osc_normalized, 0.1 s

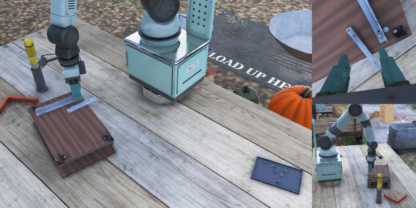R 350 -113 140, 0 3 -100, -56 -83 -3, 50. Camera 835 708 871, -56 -51 -66, -67 75 -1

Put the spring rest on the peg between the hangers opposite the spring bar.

[-0.006, 0.005, -0.007, -0.011, 0.001, -0.235, 0.75]
